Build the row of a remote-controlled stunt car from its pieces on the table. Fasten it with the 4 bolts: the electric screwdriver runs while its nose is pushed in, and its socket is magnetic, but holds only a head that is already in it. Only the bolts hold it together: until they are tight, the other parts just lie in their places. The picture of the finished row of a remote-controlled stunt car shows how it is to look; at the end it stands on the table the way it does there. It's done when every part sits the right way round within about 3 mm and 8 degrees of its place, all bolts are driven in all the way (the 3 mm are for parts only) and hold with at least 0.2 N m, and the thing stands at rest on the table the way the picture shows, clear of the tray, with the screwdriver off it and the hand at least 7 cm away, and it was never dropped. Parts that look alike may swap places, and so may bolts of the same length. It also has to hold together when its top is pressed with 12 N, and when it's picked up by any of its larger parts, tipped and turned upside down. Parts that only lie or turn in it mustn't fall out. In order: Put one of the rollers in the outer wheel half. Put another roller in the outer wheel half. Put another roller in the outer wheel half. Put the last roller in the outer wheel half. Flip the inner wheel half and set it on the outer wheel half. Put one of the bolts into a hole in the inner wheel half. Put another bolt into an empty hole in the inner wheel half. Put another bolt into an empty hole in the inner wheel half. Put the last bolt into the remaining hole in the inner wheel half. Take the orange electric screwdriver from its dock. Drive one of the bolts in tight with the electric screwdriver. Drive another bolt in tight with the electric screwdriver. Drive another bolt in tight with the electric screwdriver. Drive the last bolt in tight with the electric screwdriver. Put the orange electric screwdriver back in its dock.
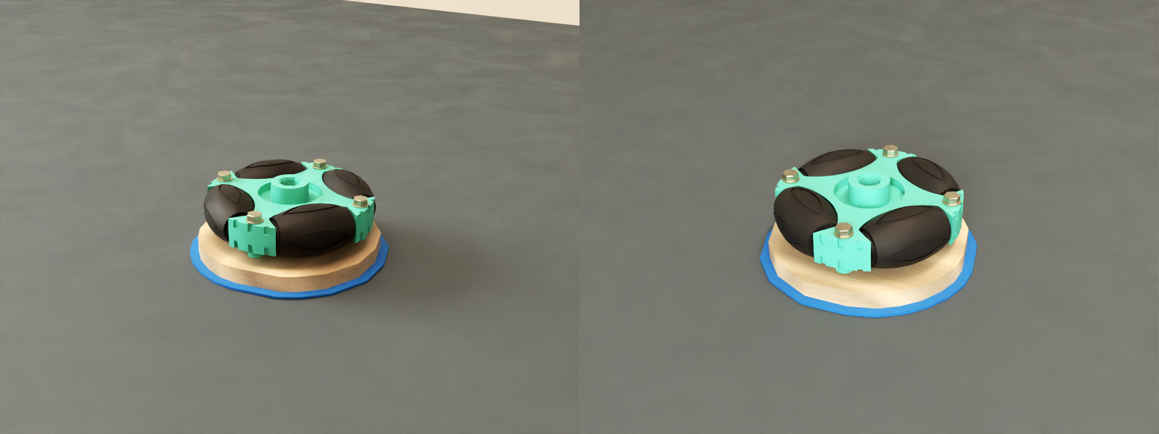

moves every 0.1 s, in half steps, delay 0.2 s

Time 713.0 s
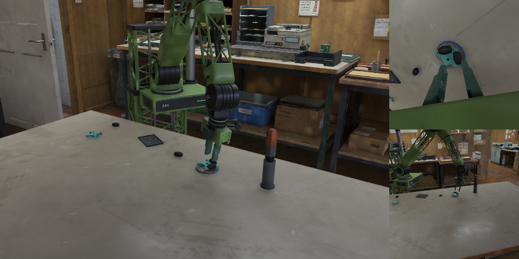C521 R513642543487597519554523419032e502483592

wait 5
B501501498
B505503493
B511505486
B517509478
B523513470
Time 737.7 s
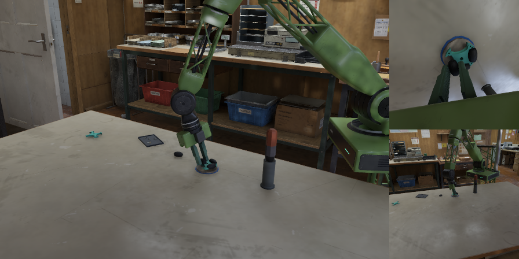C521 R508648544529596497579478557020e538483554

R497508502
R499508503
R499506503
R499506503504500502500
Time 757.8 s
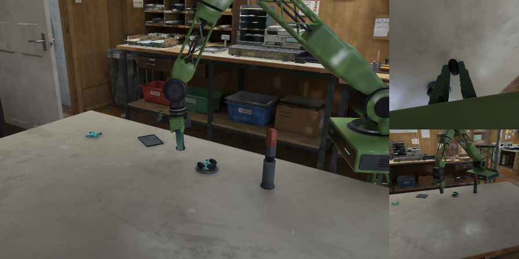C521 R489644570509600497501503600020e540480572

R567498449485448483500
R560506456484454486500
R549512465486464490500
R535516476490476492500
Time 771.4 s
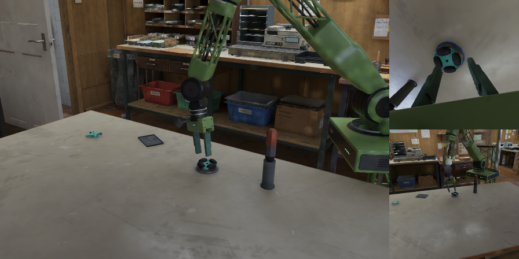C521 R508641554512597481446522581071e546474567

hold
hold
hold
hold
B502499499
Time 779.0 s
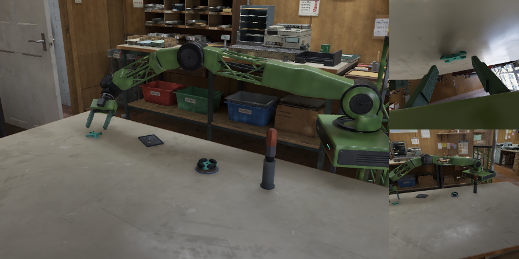C521 R385646632482562424597500477076e497565643

R499518487500502500500
R499514491
R500508496
R500506496
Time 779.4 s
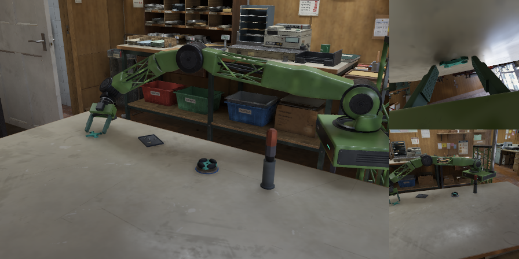C521 R385650629481562424597500476076e496566642

hold
hold
R501500502500500500478
hold
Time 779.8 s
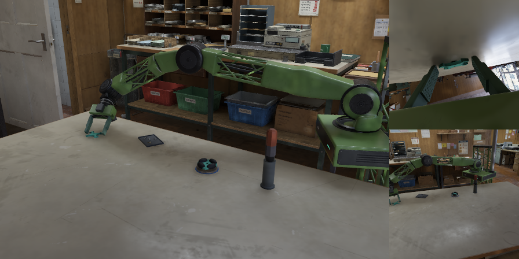C521 R385650628481562424597500476076e496566641

hold
hold
hold
hold
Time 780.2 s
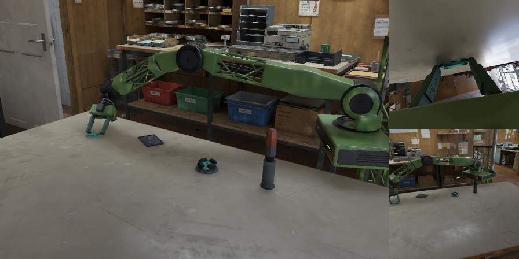C521 R385650628481562424597500476062e496566641

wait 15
R500496500
R500488500
R500482500503500501500
R498482501506500499500
R498486501512500497500
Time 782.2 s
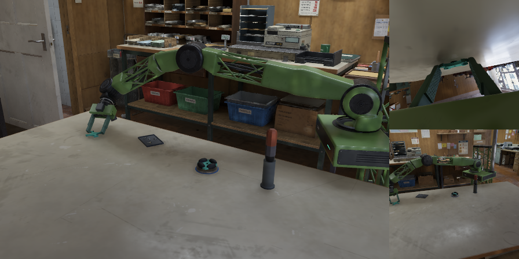C521 R385649629481562424597500476062e496564641

R500492500520500495500
R502492499526500493500
R500492500532500492500
R500490500537498491500
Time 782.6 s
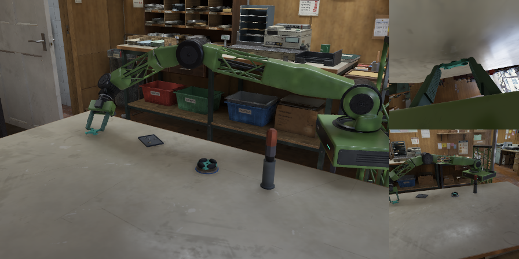C521 R385646628483571432597500476062e496557637

R501492502537500491500
R499492503537500491500
R501492502537500491500
R498494501537500491500
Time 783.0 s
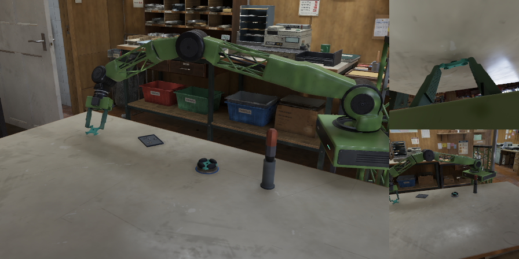C521 R385645629488587452597500476062e496549628

R498492501534500491500
R500494500536500490500
R501492502537500491500
R501490502537500491500
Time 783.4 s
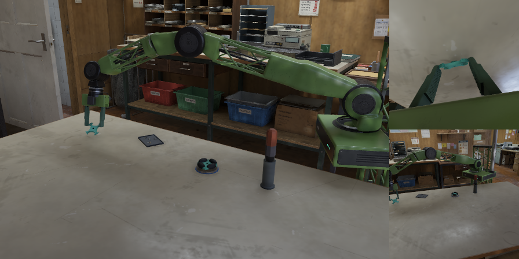C521 R385643629495597477597500476062e495545619

R501492502537500491500
R500492500537500491500
R501490502537500491500
R501492502536500490500
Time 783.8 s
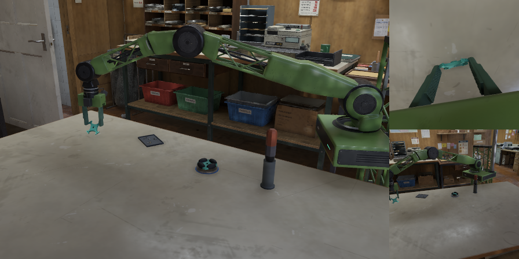C521 R385642629501600504597500476062e493545609

R499494498536500490500
R498496497537500491500
R499498494537500491500
R499500494535500492500
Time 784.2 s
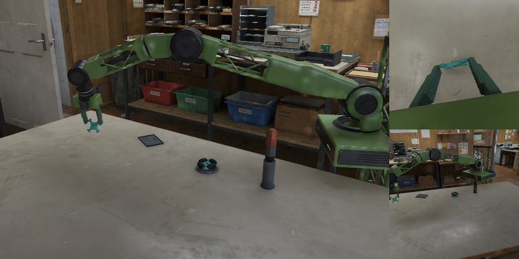C521 R385640629508595530597500476062e491549599

R498508497534500491500
R497510499528500492500
R500510500520500495500
R501506502514500496500
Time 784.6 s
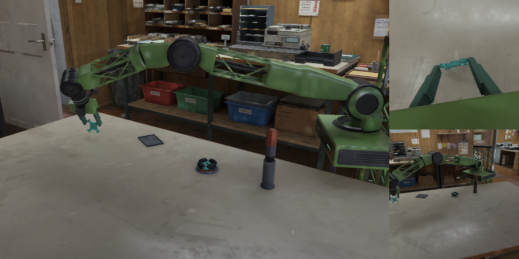C521 R385640628513584552597500476062e488559590

R503508501508500497500
R501512502
R500506500
R500506500
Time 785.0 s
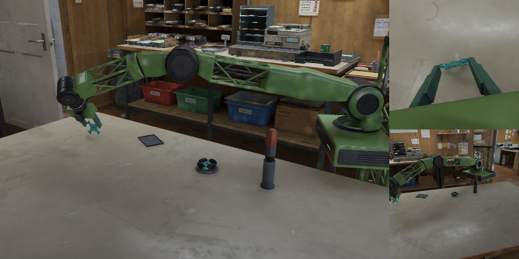C521 R385642629515579560597499476062e487563588

hold
hold
hold
hold
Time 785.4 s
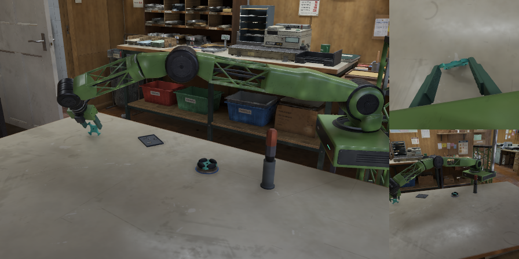C521 R385643629515579560597499476062e487563588

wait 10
R500502500
R499504498501500502500
hold
R500502500
R501504502
R500504500
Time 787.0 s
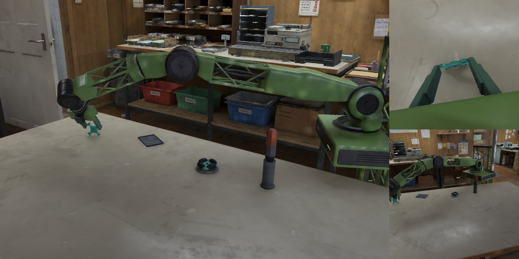C521 R385644629514579560597500477062e487563588

R500506500
hold
R500500500
hold
hold
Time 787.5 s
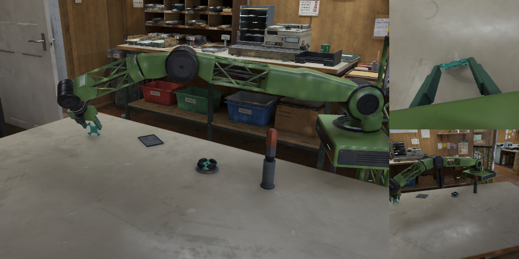C521 R385644629514579560597500476062e487563588

hold
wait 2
R500500500500500500514
hold
hold
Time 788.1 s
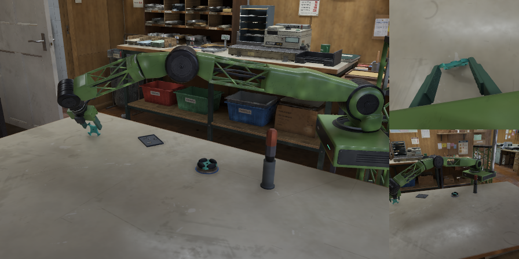C521 R385644629514579560597500476065e487563588

hold
hold
R500500500497500499500
R501502502496500500500
R500502504492500503500
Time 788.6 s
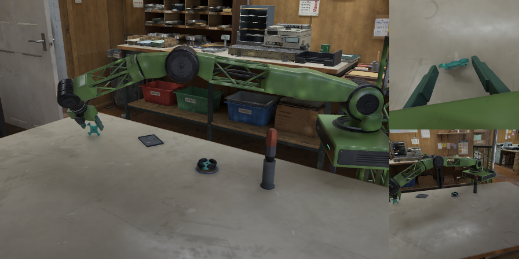C521 R385644629514579559597500476076e487563588

R499500503488498503500
R499500503483498503500
R502500503478500507500
R501500506472500508500
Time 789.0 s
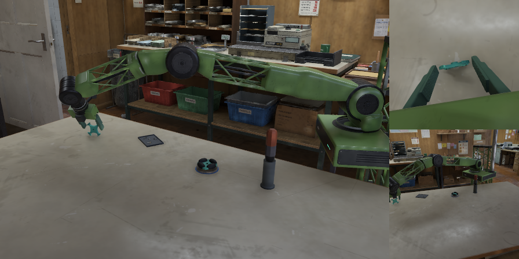C521 R385644629512584552597500477076e488559592

R501500506468500508500
R500504504465500508500
R502500503465500508500
R501500506465500508500
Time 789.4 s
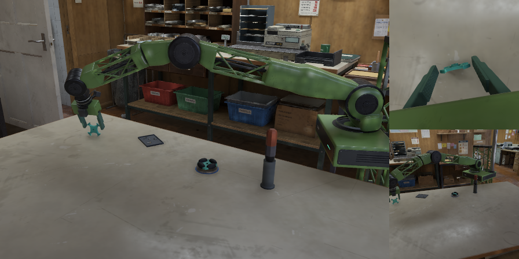C521 R385644630507595532597500477076e490551600

R500500504463500509500
R500500504463500509500
R500500504463500509500
R500504504463500509500
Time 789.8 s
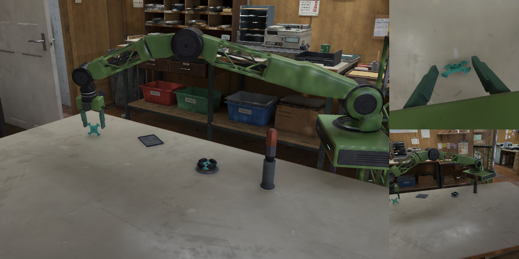C521 R385644631501600506597500477076e493546610

R502502503463500509500
R501502502465500508500
R501502502465500508500
R501504502463500509500
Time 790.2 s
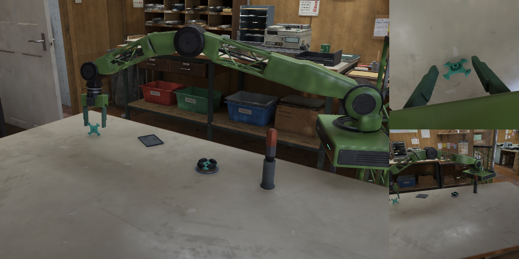C521 R385644632495598480597500477076e495546621

R502504503464500510500
R501504502464500510500
R501500502463500509500
R500502504463500509500
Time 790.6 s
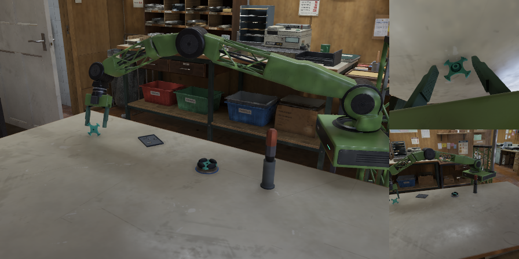C521 R386644632488589455597501477076e497549631

R502504503463500509500
R502504503465500508500
R501506502465500508500
R502506503466500509500
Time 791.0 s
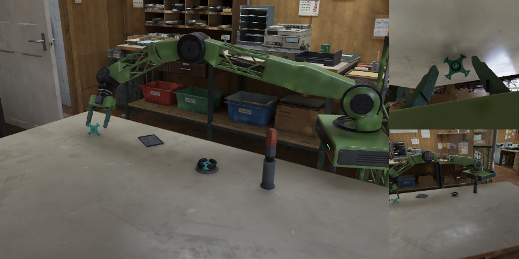C521 R386644633483573433597501476076e497557640

R502504503469500507460
R501502502477500505460
R498502501484500505460
R501500502488500503467
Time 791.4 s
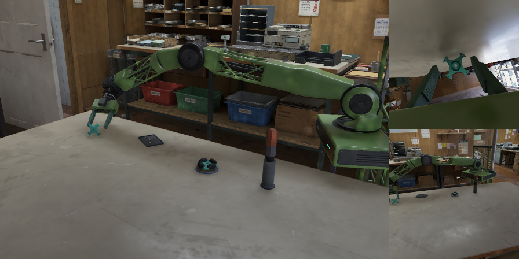C521 R386645634480556420597501476057e498566646

hold
R500502500496500500500
hold
hold
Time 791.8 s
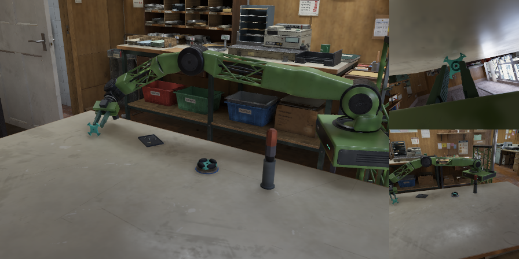C521 R386645634479551416597501476024e498570648

hold
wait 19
R501502497
R500504493
R498508485
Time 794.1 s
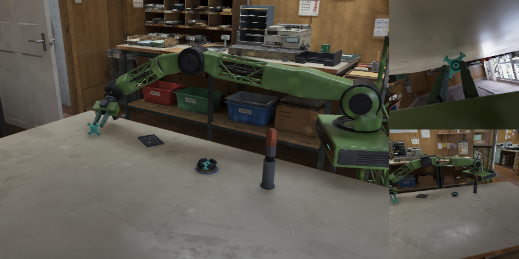C521 R386645634479550416597501476024e498570648

R495512480
R496512479498500501500
R496508482
R496504486
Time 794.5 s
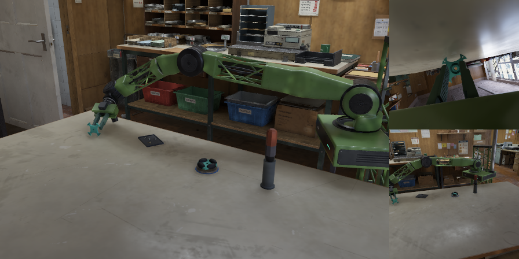C521 R385647630479550416597501476024e497570646

R498504489
R499502494
hold
R499502498
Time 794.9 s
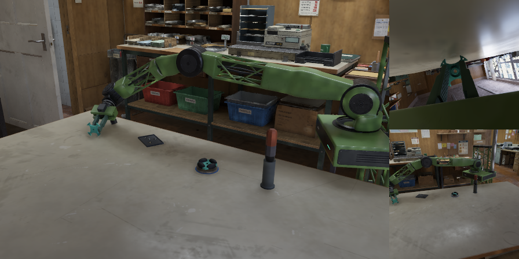C521 R385648628479549416597501476024e496570644

R502500499500502500484
hold
R500498500
hold
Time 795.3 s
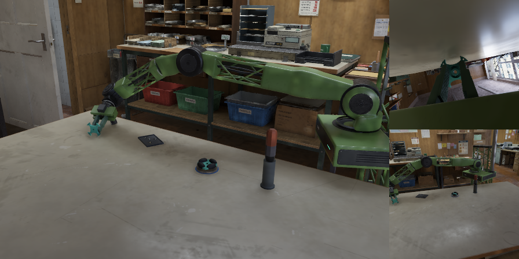C521 R385648628478549416597501475015e496569644

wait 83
R500498500
R500492500
R502482499501498502500
R503472498504494507500
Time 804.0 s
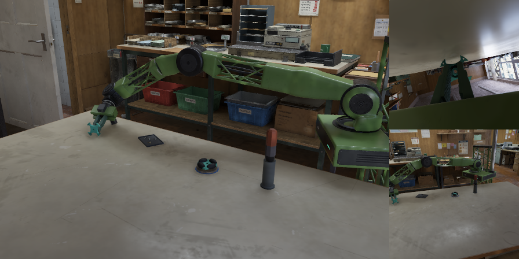C521 R385648628478549416597501475015e496569644

R506466494506490513500
R524462482511482521500
R545462470516474533500
R561468458520468539500
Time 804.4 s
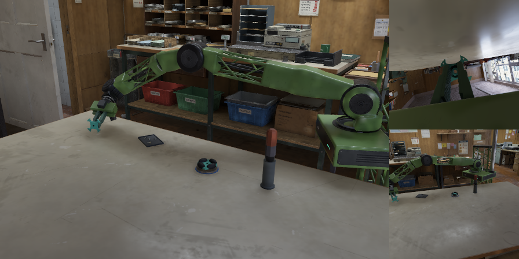C521 R386642627479551416598509481015e498559643

R569486452521462541500
R573494450522458543500
R569498452522458543500
R567498452519456542500
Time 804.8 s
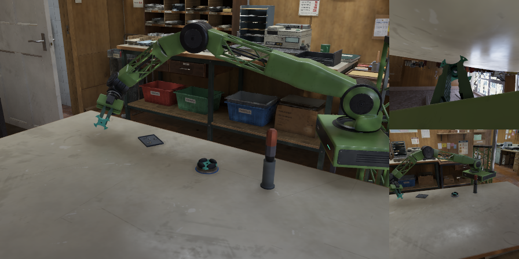C521 R400637617483557419591540509015e503536636

R565500450518456541500
R567502452517456539500
R567502452517454539500
R565502450515452540500
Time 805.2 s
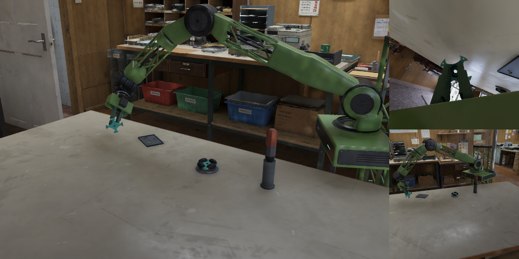C521 R415637606488563423566563542015e507521628

R565500450514452538500
R565498453513450537500
R566496454513450537500
R566498454510450536500
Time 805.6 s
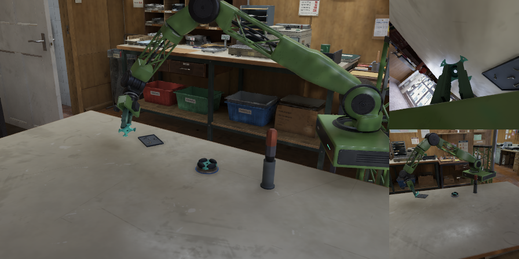C521 R430637596494569428525571566015e511509620

R566496454510448536500
R567498452509448534500
R568496451508448532500
R569498452506446532500
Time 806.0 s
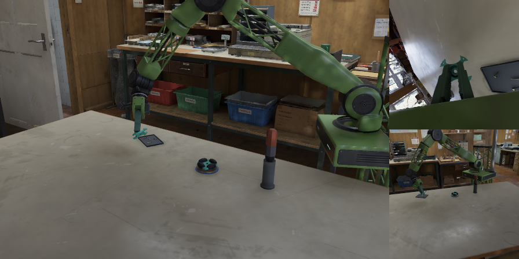C521 R444637586501574433477565572015e516499611

R570500454506446532500
R573500455505446530500
R575500451505444530500
R578500451504444528500
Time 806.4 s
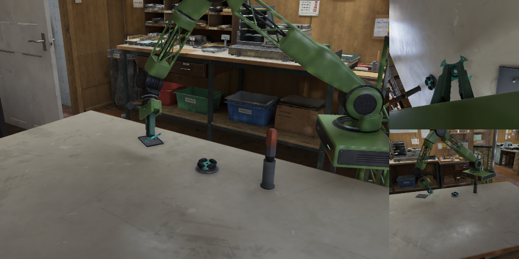C521 R459636575507579439435551557015e521490602

R580500450502444527500
R581500452500442526500
R583498451499442524500
R584498453499442524500
